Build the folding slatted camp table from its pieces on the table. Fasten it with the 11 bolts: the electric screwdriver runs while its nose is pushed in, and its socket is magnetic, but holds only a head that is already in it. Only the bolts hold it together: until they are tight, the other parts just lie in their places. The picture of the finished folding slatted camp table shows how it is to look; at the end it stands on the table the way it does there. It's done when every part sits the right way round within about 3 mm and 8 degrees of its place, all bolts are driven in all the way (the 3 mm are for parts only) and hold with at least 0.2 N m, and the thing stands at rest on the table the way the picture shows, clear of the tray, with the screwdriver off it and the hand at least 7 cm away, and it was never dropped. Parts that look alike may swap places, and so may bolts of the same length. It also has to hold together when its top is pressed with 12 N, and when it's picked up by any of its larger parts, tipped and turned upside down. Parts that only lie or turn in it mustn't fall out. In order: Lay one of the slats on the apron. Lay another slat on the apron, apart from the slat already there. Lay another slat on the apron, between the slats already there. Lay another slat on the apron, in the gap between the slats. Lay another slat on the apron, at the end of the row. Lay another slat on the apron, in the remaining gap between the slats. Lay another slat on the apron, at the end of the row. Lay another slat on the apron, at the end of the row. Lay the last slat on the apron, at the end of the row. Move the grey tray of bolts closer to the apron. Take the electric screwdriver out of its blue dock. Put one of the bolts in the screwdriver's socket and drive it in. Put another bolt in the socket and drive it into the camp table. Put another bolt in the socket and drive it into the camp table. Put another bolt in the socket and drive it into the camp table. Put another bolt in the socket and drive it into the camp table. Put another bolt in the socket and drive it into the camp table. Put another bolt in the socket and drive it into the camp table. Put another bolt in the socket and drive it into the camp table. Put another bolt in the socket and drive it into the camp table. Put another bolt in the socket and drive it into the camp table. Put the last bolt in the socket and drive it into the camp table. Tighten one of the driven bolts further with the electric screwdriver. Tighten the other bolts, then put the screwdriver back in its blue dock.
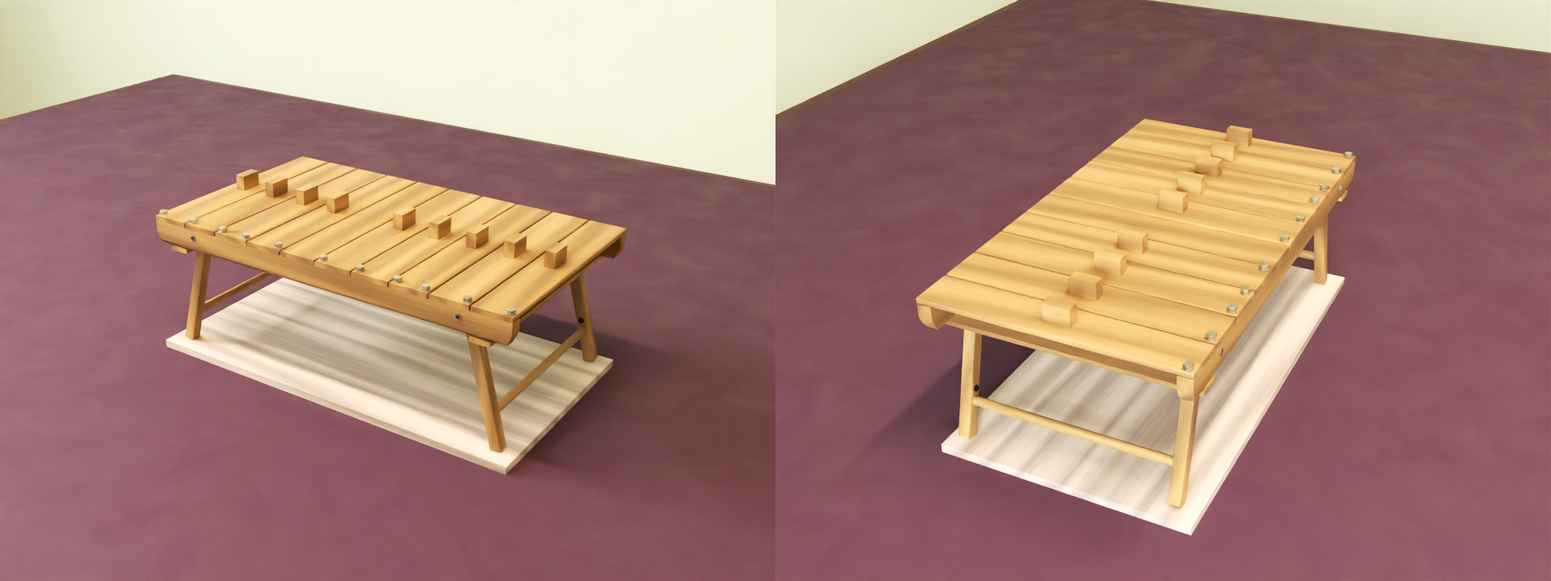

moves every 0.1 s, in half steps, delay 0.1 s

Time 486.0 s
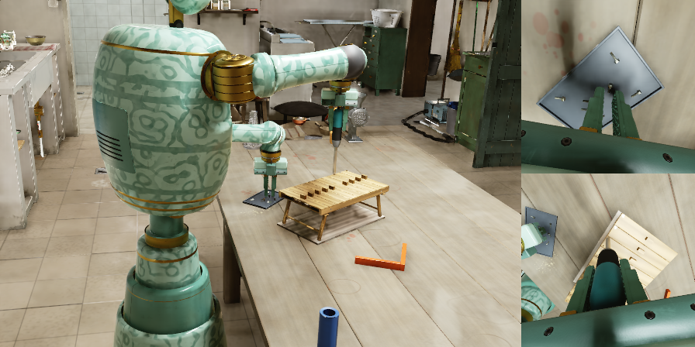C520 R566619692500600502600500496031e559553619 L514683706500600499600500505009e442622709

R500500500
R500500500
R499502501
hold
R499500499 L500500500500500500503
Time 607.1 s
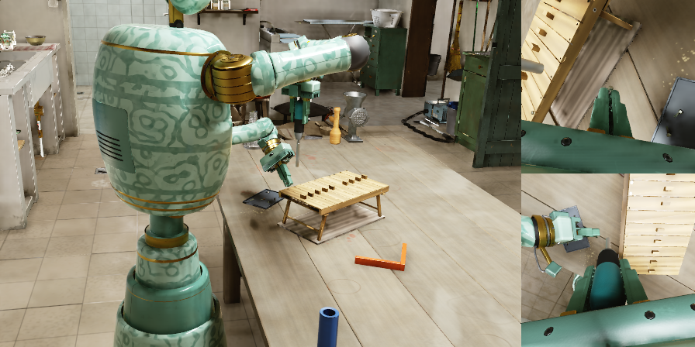C520 R533611683501600501583500444031e561547614 L530665686542564435429567520002e440628696

R460520545 L494486511429452544500
R475512529 L495486510429458547500
R488504514 L493484512430466549500
L491486514438472545500
R500498500 L492490515452480534500
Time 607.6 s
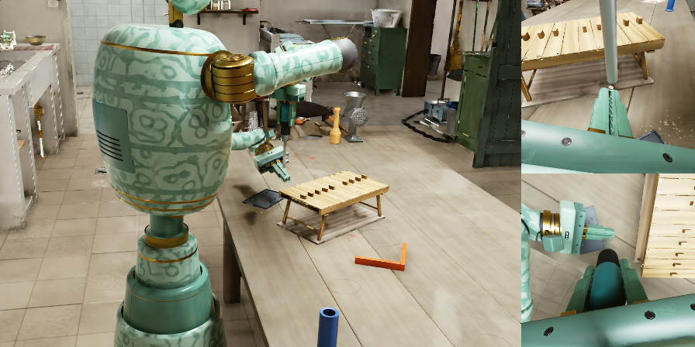C520 R525615692501600501583500444031e555550626 L529661690550534420413522455002e439628698

L493492512470488520500
L494494508485496511500
L497498503496500504500
hold
hold
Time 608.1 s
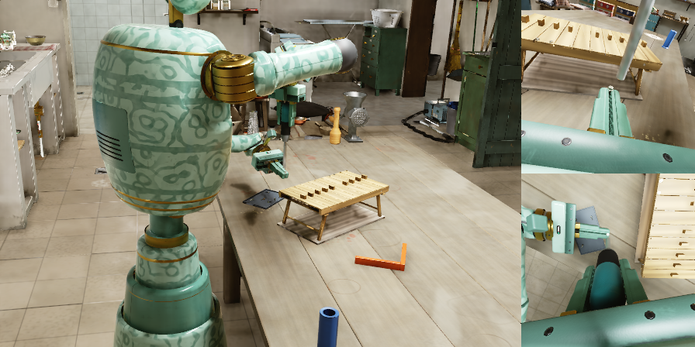C520 R525615692501600502583500444031e555550626 L527660692552525418416499446002e439627700

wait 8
R500498500
R501500501
R503506503
R504510504
R504510504
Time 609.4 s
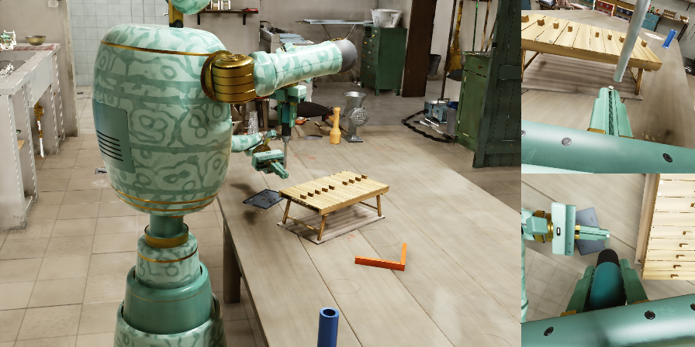C520 R526617693501600502583500444031e555551627 L527660692552525418416500446002e439627700

R501508501 L499498499
R500506500
R500504500
R500504500500492500500
R501502499500478500500
